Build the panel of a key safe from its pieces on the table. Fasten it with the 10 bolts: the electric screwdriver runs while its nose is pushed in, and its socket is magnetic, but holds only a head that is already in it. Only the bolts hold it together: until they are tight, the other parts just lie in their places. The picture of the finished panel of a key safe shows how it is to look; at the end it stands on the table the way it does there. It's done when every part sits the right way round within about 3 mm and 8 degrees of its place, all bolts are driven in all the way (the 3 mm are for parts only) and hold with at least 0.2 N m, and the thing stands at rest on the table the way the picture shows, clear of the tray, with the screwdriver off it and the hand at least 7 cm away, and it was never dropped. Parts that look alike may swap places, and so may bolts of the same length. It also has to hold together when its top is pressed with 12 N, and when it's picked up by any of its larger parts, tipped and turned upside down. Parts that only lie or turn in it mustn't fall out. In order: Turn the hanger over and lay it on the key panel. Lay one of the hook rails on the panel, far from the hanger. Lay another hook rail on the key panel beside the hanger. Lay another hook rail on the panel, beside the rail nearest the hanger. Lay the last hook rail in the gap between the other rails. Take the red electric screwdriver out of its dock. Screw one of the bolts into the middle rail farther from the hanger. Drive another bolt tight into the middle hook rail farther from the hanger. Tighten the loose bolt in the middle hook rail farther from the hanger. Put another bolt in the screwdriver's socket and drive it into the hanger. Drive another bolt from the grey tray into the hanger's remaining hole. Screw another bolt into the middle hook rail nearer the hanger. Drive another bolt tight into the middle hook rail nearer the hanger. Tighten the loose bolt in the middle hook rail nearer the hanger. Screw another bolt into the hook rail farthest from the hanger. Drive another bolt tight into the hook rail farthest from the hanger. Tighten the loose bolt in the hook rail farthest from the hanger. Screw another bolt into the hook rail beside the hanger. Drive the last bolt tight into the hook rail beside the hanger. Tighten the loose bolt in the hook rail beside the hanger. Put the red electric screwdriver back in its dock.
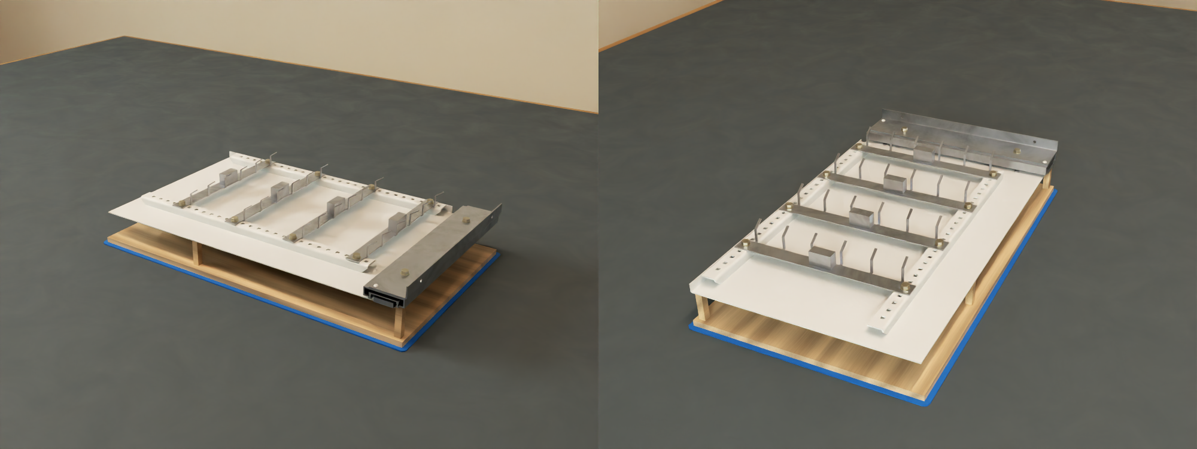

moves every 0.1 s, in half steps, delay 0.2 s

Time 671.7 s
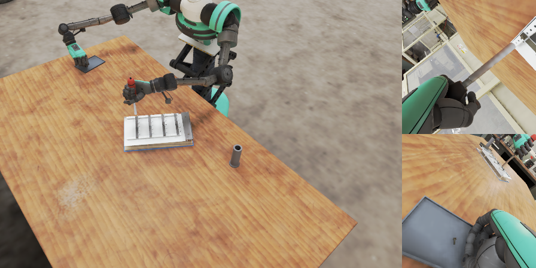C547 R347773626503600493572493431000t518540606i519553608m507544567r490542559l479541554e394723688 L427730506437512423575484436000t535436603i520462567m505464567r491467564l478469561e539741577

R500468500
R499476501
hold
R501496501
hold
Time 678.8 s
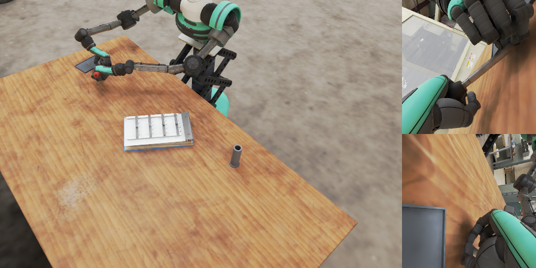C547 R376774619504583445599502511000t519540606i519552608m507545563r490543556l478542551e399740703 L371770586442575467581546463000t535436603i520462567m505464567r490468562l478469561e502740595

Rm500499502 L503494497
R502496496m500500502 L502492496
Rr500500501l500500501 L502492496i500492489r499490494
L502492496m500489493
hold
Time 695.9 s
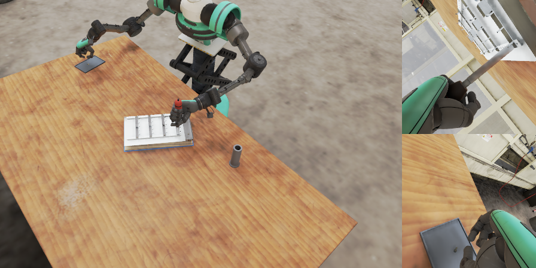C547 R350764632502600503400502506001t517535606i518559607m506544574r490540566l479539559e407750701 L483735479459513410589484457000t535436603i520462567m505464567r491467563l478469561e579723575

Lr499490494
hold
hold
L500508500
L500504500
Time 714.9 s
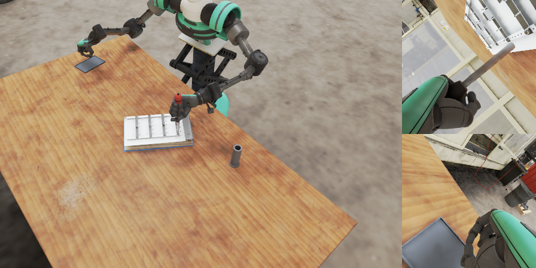C547 R349765638495600506407493537000t518539606i520552608m507544567r490542559l479540554e409751698 L483727479459512410589484457000t535436603i520462567m505464567r491467563l478469561e579718574

R513502493503458497500 L485484514507500499500
R516502491504444499500 L474490527514500498500
R516502491506438497500 L456496541521502499500m500490491
R517502492506438497500e494494555 L446504551525502501500
R516502491507438499500 L439508557531502501500
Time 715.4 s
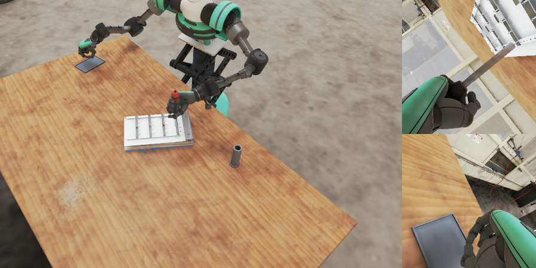C547 R352766636494600508400494505000t518539606i520552608m507544567r490542559l479540554e409752704 L479725482459518411589486456000t535436603i520462567m505464567r491468563l478469561e579716574

R517502489506436500500 L439510557531502501500
R517502489506436500500 L436514557532502503500
R520502489504438502500 L434518556532502503500e469496488
R519502488504438502500 L433516557532504503500
R520502489504436502500 L433514557532504503500l500492488
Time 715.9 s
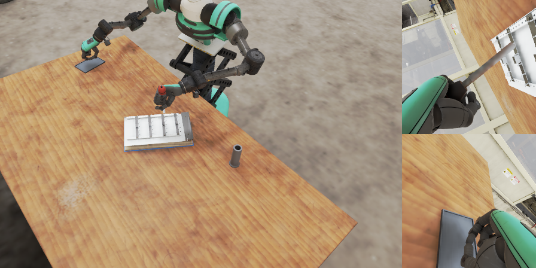C547 R356767633490599510413496451000t518539606i520552608m507544567r490542559l479540554e408749717 L463729496457539419588499453000t535436603i520462567m506464567r491468563l478469561e574715571

R519502491504436502500 L431518559531502504500m499490492
R516502491506438503500 L432518556530502505500
R516502491504438504500 L434520559528504507500
R517502492504436504500 L436520557527504505500m500490492e461508493
R517504492501436504500 L437520559524502505500
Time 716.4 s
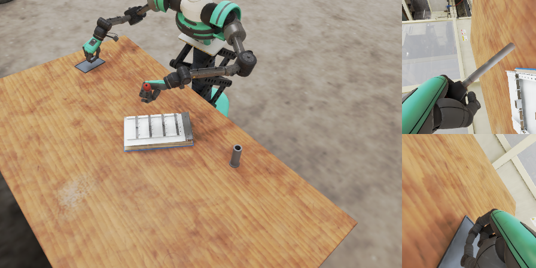C547 R360768630483598507451498413000t518539606i520552608m507544567r490542559l479540554e406745726 L446735511453557433587514452000t535436603i520462567m505464567r491468563l478469561e564716568

R517502492501438504500 L434518559522502506500
R517502492501438504500 L434520559521502505500
R516502491501438507500 L434522556520502504500
R516504491500436506500 L434518556518502505500
R516502491500436506500 L434518559515502505500i500492488
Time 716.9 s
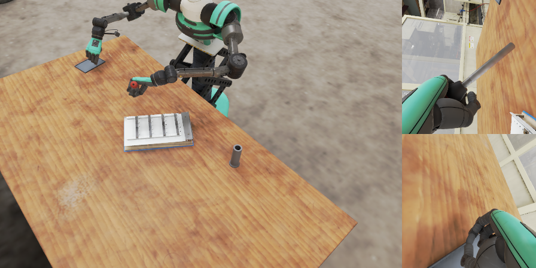C547 R365769628476597498504499400000t518539606i520552608m507544567r490542559l479540554e404740729 L429741526449568446585528455000t535436603i520462567m506464567r491468563l478469561e554719567

R517502492500436506500 L434518559513502505500e452510504
R517502492498438507500 L434520559513502505500
R516504491497438506500 L434520559513502505500
R516504491497436506500 L434522559510500505500
R516502491497436506500 L436522557507500504500
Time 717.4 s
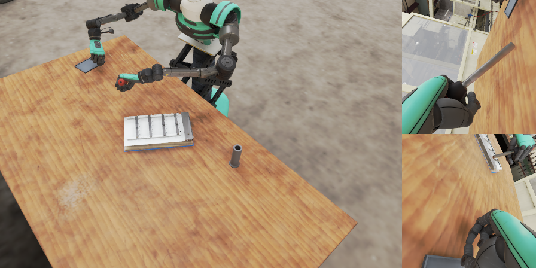C547 R369769625476596484556500417000t518539606i520552608m507544567r490542559l479540554e401739725 L412747541446572456583537458000t535436603i520462567m506464567r491468563l478469561e541723568

R514502492497438506500 L436524557506500503500
R514502492496438504500 L436522557506502503500
R513502491496436504500 L433522560504502502500
R513502491494436503500 L433520560504500502500
R515502489494438503500 L433520560506500500500
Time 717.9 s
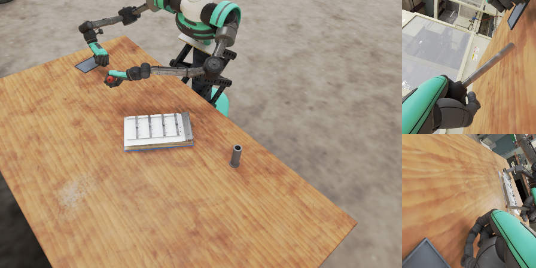C547 R373770622485594469591501459000t518539606i520552608m507544567r490542559l479540554e399739714 L395753555443573461581542459000t535436603i520462567m506464567r491468563l478469561e527728573

R514508492494440503500 L436520557506500503500
R512512492494446503500 L437520556506500503500i501492489
R509514495497466503500 L444520558
R504514499499486501500 L451518556503500500500
R501510501 L464518553501500501500
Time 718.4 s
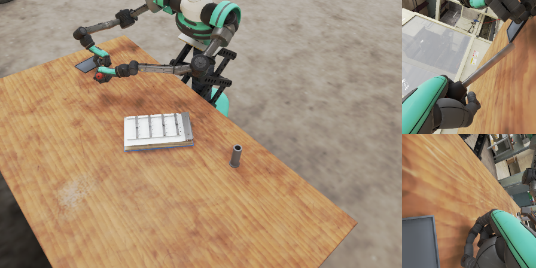C547 R376772620501592460600502509000t518539606i520552608m507544567r490542559l479540554e398737700 L378760570442574465581545461000t535436603i520462567m506464567r491468563l478469561e511732582

L474518543501500501500
L488516534
L493512525
L498508521
L501506516
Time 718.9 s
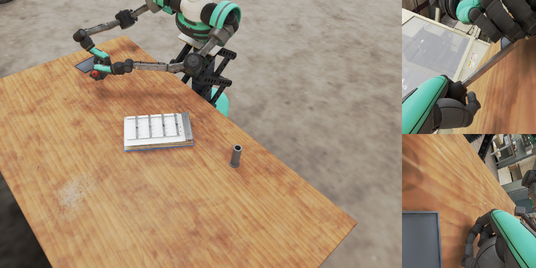C547 R376774619502592460599503512000t518539606i520552608m507544567r490542559l479540554e398737698 L371765581442574466580546462000t535436603i520462567m506464567r491468563l478469561e502735591

L501504510
hold
R501498501
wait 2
Lm499489493
hold
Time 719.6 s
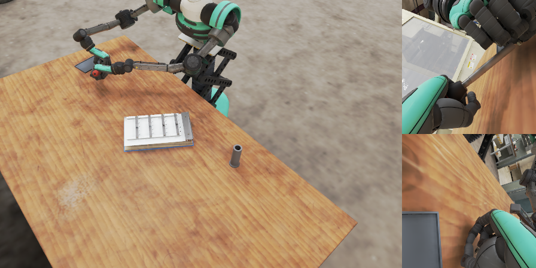C547 R376774620502592460599503512000t518539606i520552608m507544567r490542559l479540554e398737698 L370766584442574466580546462000t535436603i520462567m505464568r491468563l478469561e502737593

hold
hold
Lm500490492
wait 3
Rt500503499 Li500492489
Rt500505498i500496497m500500498r500501498l500501498 L503502500
Ri500495497 L504506502
Ri501495497m500500497r500501498 L503506506
Rm500501498r500501498l500501499 L501502510
L501502510
L501504507l501492488
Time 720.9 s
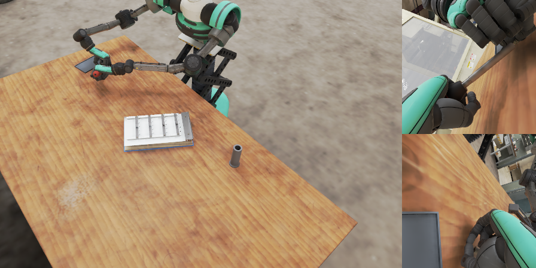C547 R376774620502592460599503512000t518539606i519552608m507544565r490543557l478541552e398737698 L371767584442574466580546462000t535436603i520462567m505464567r491468563l478469561e502738593

L500504506
L498504507i501492489
L500504508
R501496499 L500504508
R501498499 L498504510
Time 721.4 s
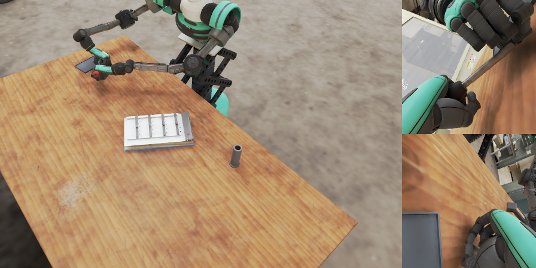C547 R376774620502592460599503512000t518539606i520552608m507545563r490543556l478542551e398737698 L371769586442574466580546462000t535436603i520462567m505464567r491468563l478469561e502739594

L497506511
R501498499490494504500 L498504510
R503496497480488505500
R503496497474488505500
R503496497476494501500
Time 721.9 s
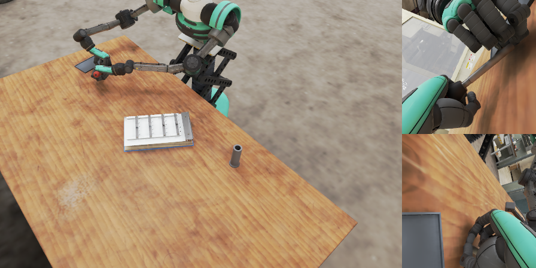C547 R376775620502591458599504513000t520539607i520552608m507545563r490543556l478542551e398737699 L370770587442574467580546462000t535436603i520462567m505464567r491468563l478469561e502739595

R501496499485506492500t498505497i500495497
R502496496493518487500
R502496496498516489500t498503498i500497498
Rt499503498m500499502r500499501l501499501 L500498503
Ri500497499r500499502 L501494499
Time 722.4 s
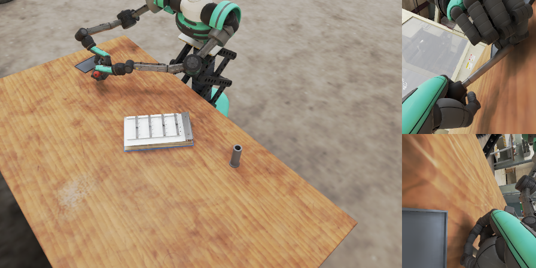C547 R376775620503584446599503511000t519540606i519551607m507545563r490543556l478542551e400740704 L370770587442574467580546462000t535436603i520462567m505464567r491468563l478469561e502739595

R502496496500500500500m500499502l501499502 L502492496
R502496496m500500502 L503490494
L503490494
Rr499500501 L502492496
Rt500504498
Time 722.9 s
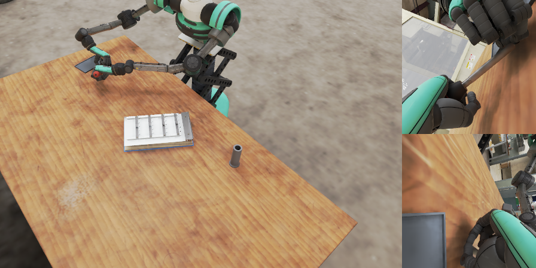C547 R377774619504583445600501508000t519540606i519550607m507544565r490542558l479541553e400740705 L370769586442574466580546462000t535436603i520462567m505464567r491468563l478469561e502739594

Lm500490492
Ll500492488
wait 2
Ri500498500m500500499r500500499 L501496499
Rt501503498i500499500 L501494499
Rm500500501r500499500 L502492496
Rt501502499r500499501l500499501 L502492493
